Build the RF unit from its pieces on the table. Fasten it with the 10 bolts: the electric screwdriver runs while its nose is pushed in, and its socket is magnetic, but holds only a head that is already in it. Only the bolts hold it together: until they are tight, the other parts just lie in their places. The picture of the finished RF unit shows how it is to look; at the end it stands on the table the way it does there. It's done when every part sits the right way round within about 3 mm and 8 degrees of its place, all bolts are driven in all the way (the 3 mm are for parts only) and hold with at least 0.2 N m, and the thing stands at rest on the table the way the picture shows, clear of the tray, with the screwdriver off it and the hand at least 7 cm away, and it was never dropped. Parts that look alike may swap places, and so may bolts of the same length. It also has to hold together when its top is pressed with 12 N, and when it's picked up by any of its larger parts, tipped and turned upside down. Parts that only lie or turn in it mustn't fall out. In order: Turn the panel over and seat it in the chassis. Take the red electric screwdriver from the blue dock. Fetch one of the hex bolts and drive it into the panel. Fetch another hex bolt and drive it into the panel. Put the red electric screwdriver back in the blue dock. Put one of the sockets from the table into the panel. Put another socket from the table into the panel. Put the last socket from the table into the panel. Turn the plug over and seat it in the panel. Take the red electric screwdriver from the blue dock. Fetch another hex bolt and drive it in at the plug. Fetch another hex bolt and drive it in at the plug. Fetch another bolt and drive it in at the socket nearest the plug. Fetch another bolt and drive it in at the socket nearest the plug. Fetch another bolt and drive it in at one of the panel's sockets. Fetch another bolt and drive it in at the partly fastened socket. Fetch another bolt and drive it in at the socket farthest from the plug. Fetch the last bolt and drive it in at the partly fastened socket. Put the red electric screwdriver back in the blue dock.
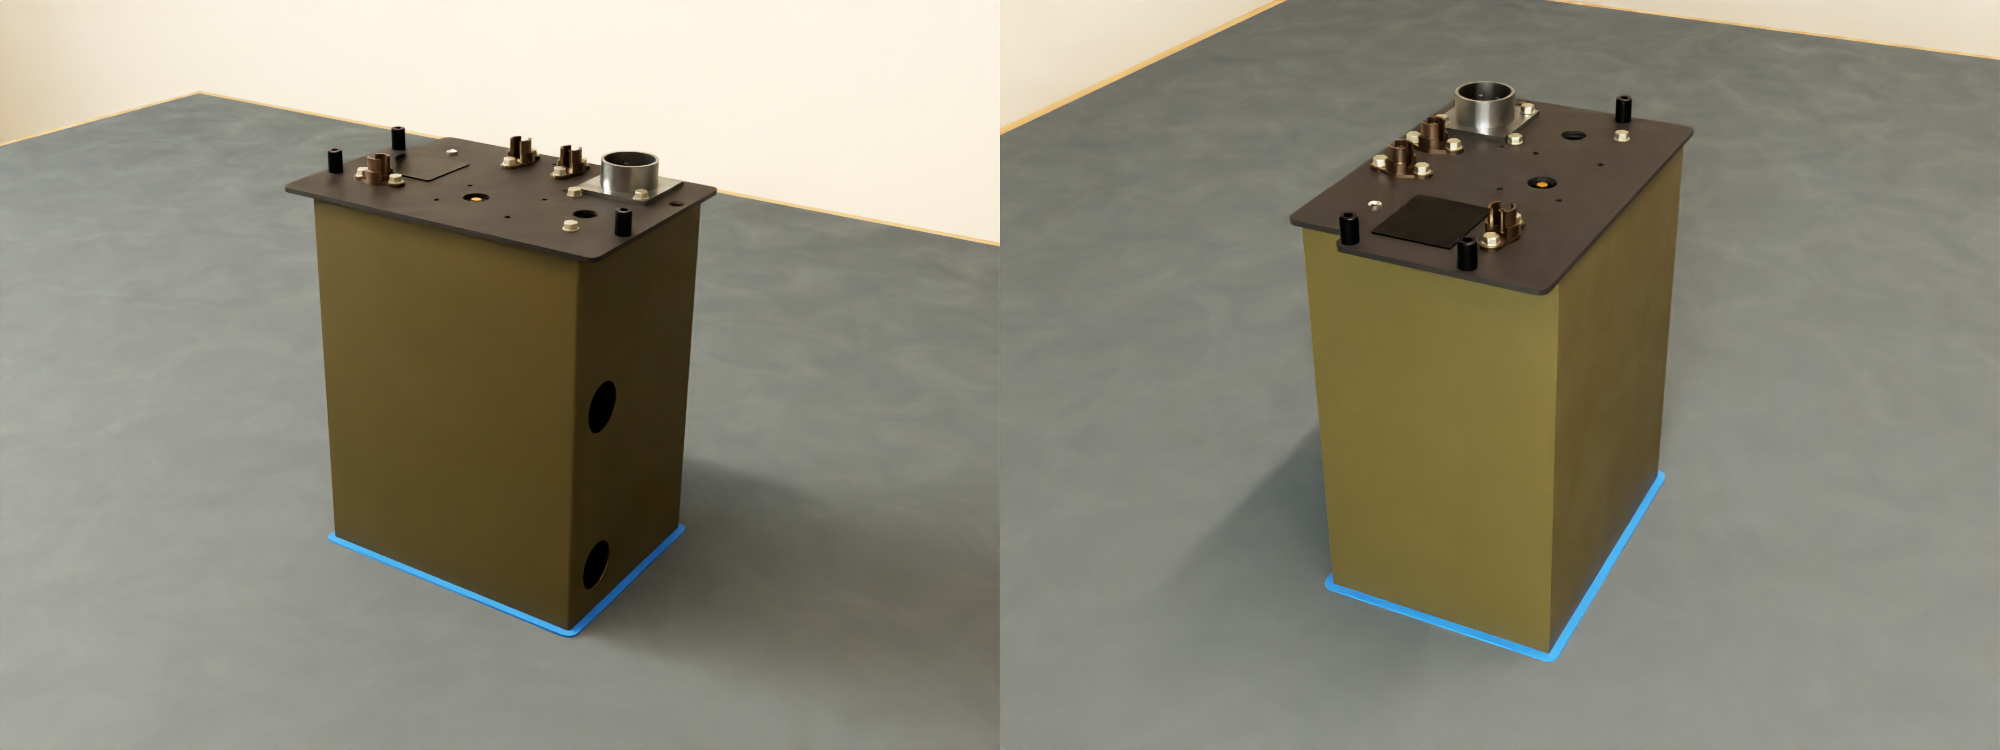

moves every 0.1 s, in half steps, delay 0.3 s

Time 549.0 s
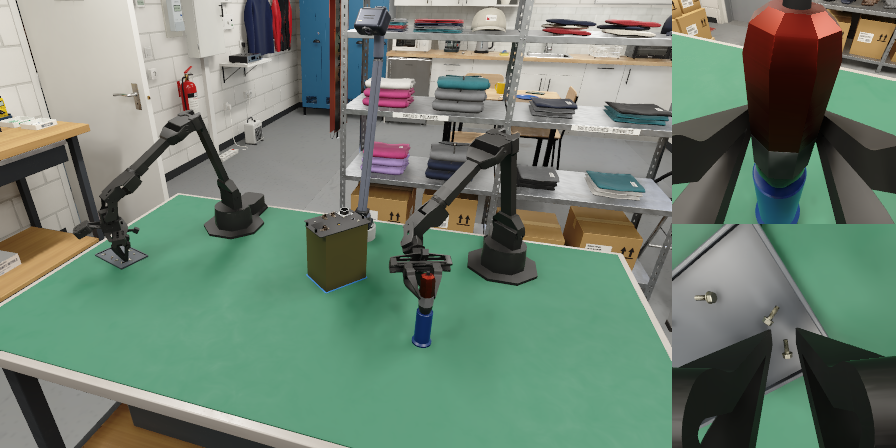C527 R334684548498600499545500410014 L555653454506535407400496492033

R500512497
hold
hold
hold
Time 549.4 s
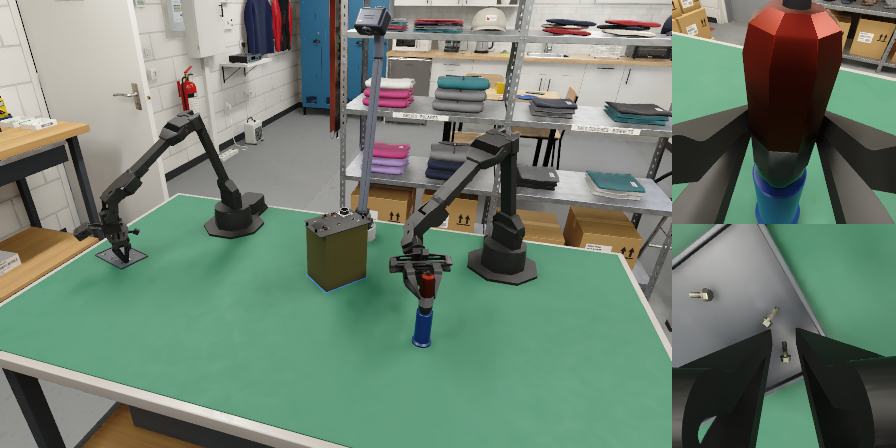C527 R334686548497600498549499413014 L555653454506535407400496492033

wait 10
R497496497
R497488497499498501486
R497484497
hold
hold
hold
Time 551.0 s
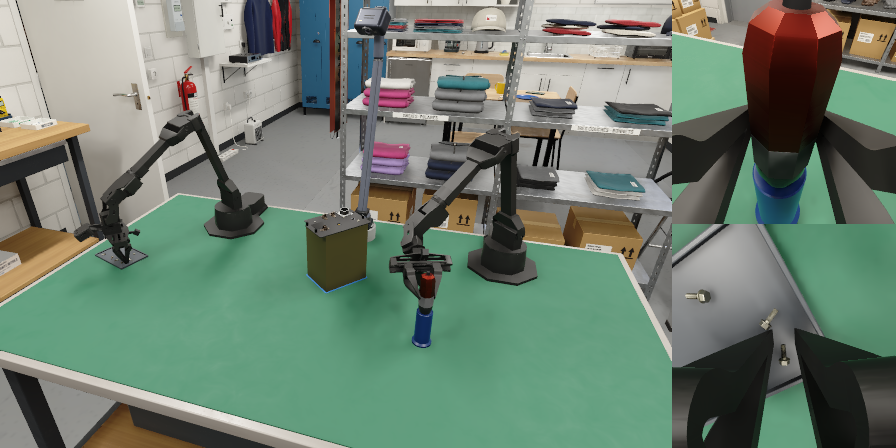C527 R334686547497600497549499413008 L555653454506535407400496492033

hold
hold
hold
hold
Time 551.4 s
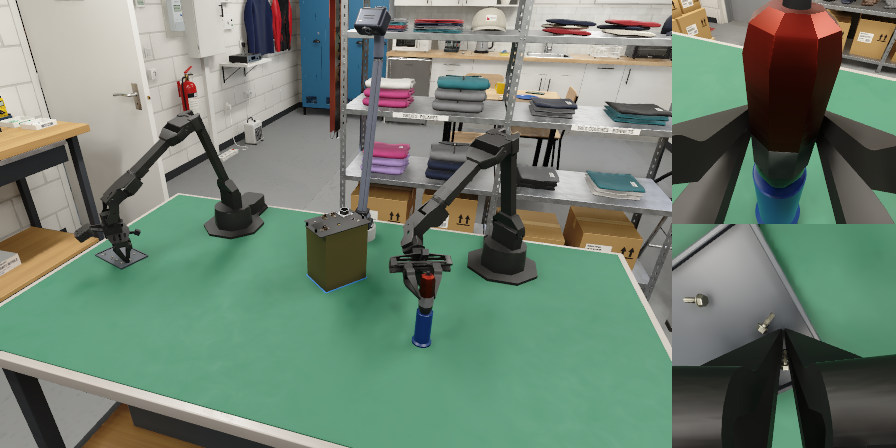C527 R335686547498600498550499413001 L555653454506535407400496492033

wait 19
R492478497
R488454492496500504500
R496432487496504504500
R521416478493518498500
R556414470492536491500
R591424459491552484500
R615434453492562480500
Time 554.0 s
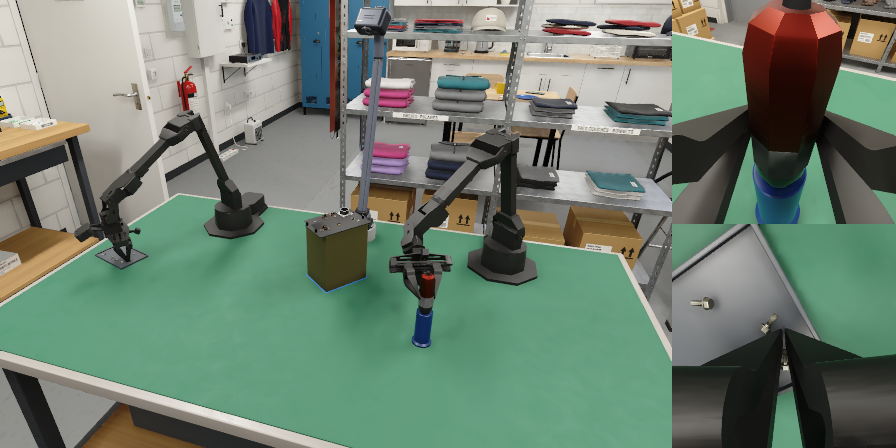C527 R335684548499600499550500413001 L555653454506535407400496492033

R628444455495568474500
R633448461500570470500
R633450464503570470500
R634450468504568469500
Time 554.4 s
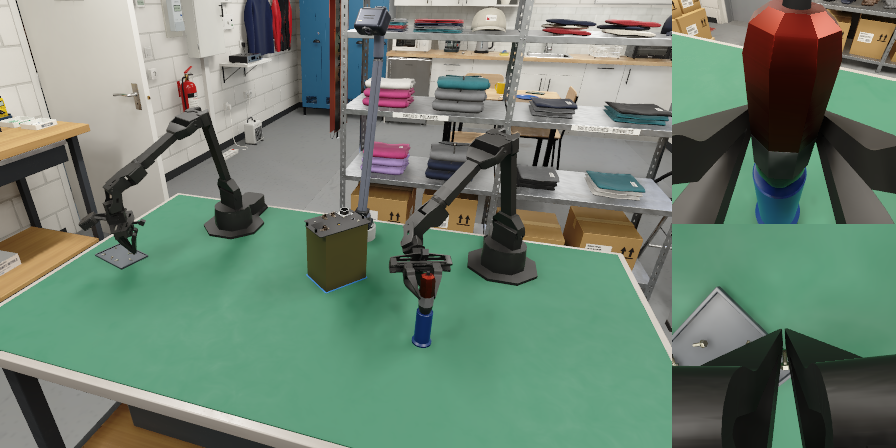C527 R346675544507600497525495403001 L555653454506535407400496492033

R636452470507568469500
R636452470510566466500
R635452472514566465500
R637452474517564465500 L495474494
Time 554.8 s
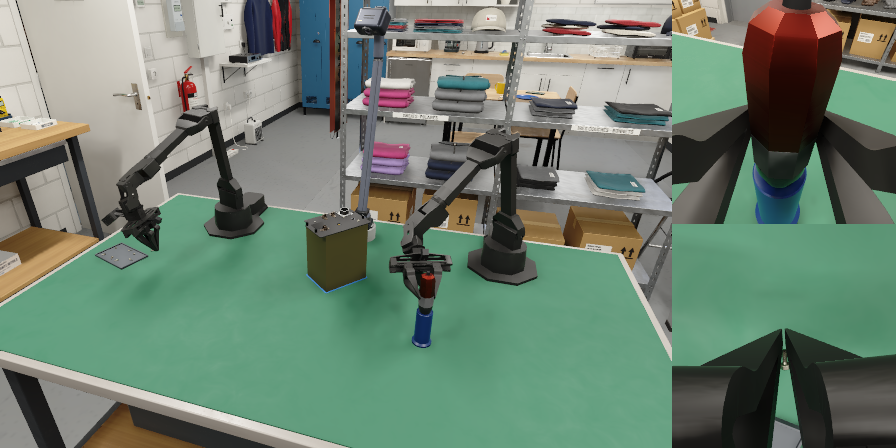C527 R367670538522597494484498401001 L555653454506535407400496492033

R637450477518564464500 L493444495493502507500
R638448478523564463500 L492412497493502510500
R638448481524564461500 L494374497
R639448483528566460500 L496344498
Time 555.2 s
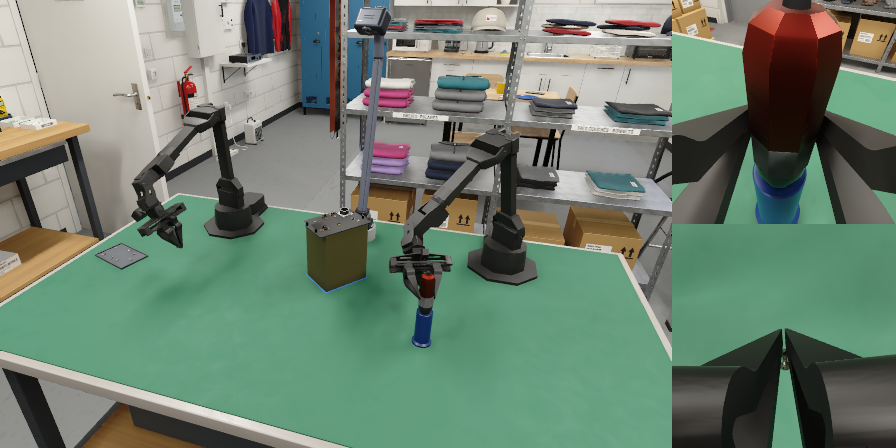C527 R387665534537593492448513416001 L555653454506535407400496492033

R639446485533564459500 L497328497
R638444487537564457500 L493326504491500514500
R635446489540562458500 L471334519494504517500
R631446491543560458500 L446352539496510520500
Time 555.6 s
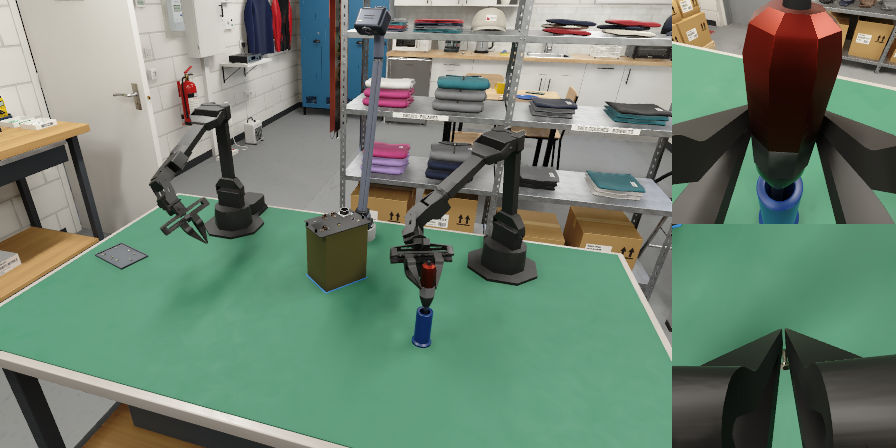C527 R409659531552585490426538444001 L555644454505535407400497493033

R625446493545558458500 L414380561501516521500
R619444496548556458500 L398400575502522520500
R613444499551556458500 L394408582502524520500
R608444501554554458500 L392414584502526517500
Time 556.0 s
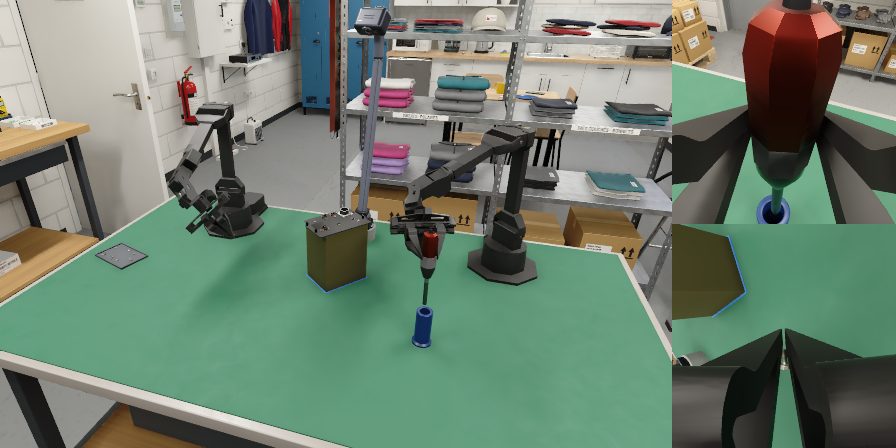C527 R429653530566574488425564485001 L553626455504536407400495494033

R603446502557552458500 L395416584502526514500
R598448502560550458500 L396416585501528513500
R592450502561548460500 L399416588500530511500
R588454500564546460500 L399416591500532511500
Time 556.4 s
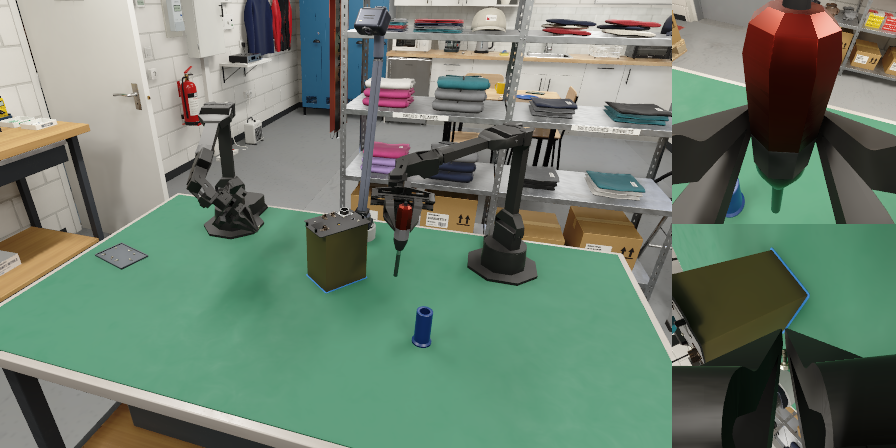C527 R447647529577563486443576530001 L537615467490539408401488505033

R583458502565544461500 L402416594498534510500
R578462501566542463500 L403416595498536510500
R573466503569540463500 L406416598495536510500
R569468501568538464500 L407418603495538510500
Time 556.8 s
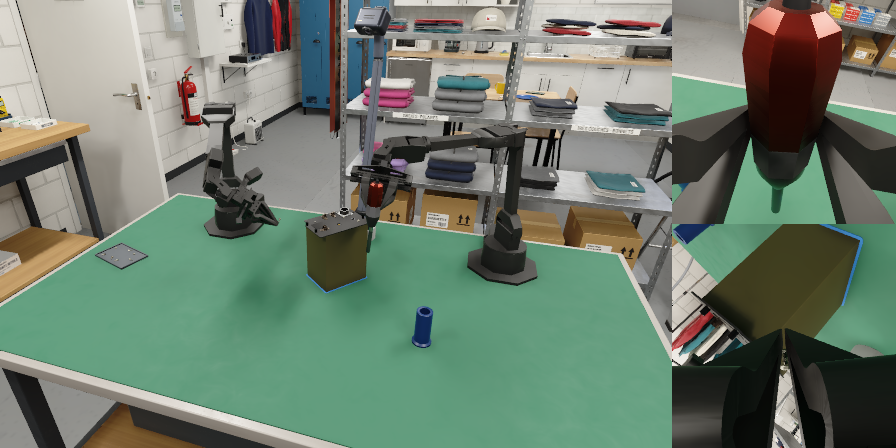C527 R462642530585551485473567569001 L522608481475541412403485520033

R562470502565536467500 L410420606493538510500
R555474503561532471500 L412424609491538508500
R547482503553526475500 L417428610490538507500
R538492503542520477500 L421434609490538507500
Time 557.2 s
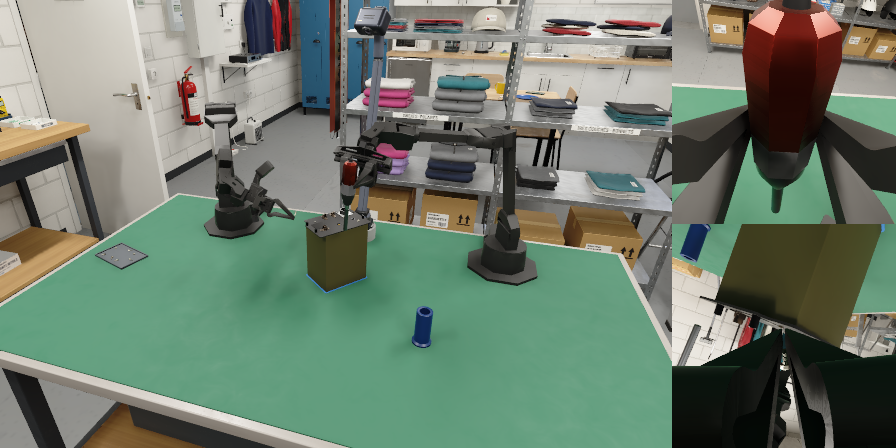C527 R473638530590540482502536593001 L507600495459541418409485538033

R527508502526512484500 L427442603490536507500
R515518502 L433450595488532508500
R507522502 L443460583488528508500
R503518500501502499500 L455468569488522508500
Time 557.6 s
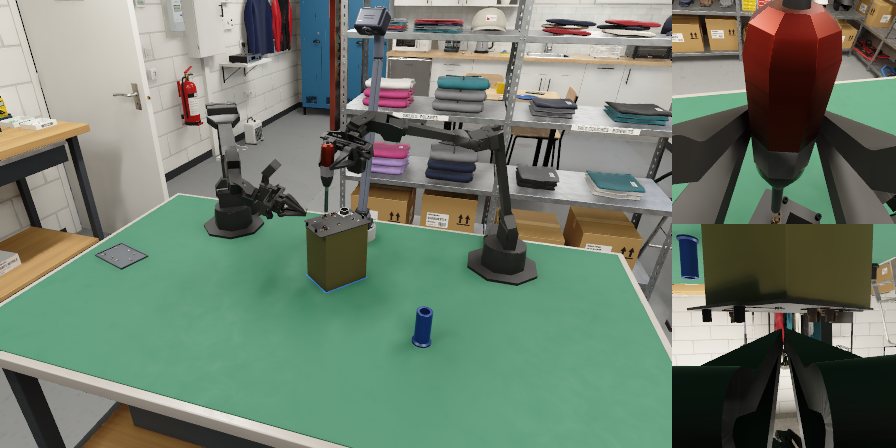C527 R481636530592534479521504598001 L493595512444539427418488556033

L470478550491516508500
L486480529
L503468506497504511500
L515462489498500513500
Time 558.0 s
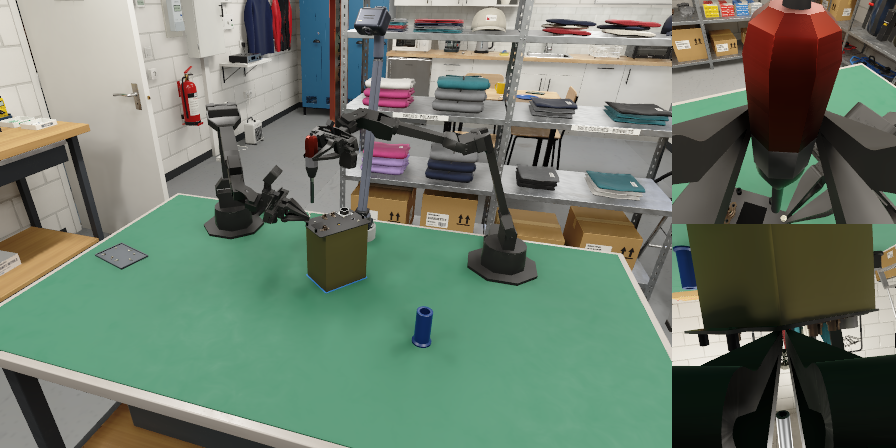C527 R482640531592532479523498597001 L482595525434536435428492569033

L519464485
L522460482498498513500
hold
hold
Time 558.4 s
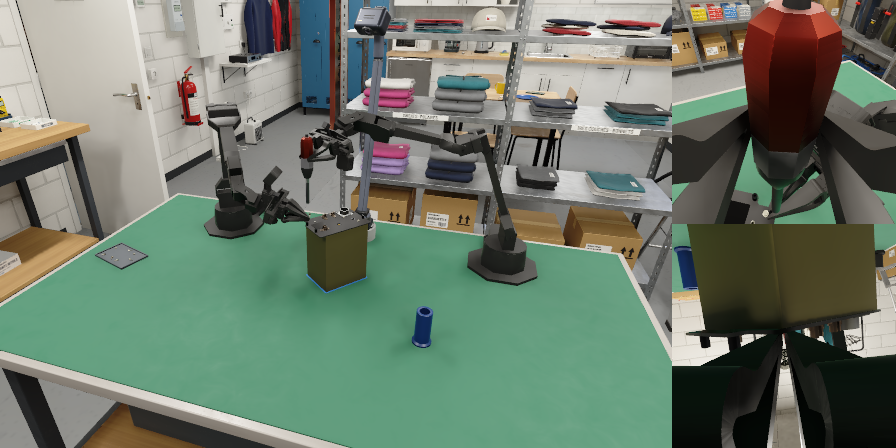C527 R482640530592532478524497597001 L480597529431535437431493572033

hold
hold
hold
L519438488
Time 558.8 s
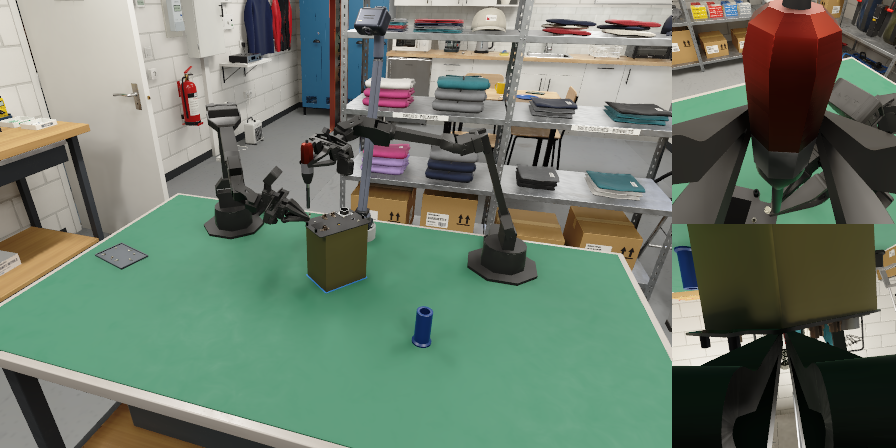C527 R482640530592532478524497597001 L480600528431535436430493571033

hold
hold
hold
hold
hold
hold
hold
hold
hold
hold
hold
hold
L519436488
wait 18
L520440487
L520444484
L522448482
L523450478
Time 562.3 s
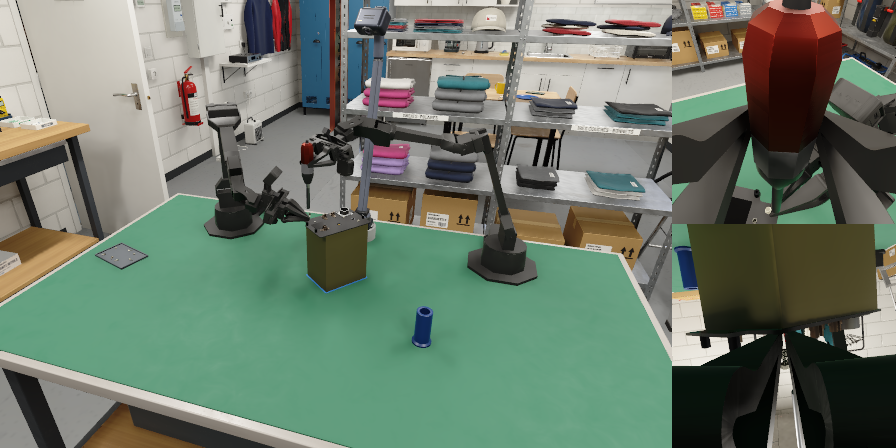C527 R482640530592532478524497597001 L480600528431535436430493571033

L523450481
L520448484
L519446488
L517444492
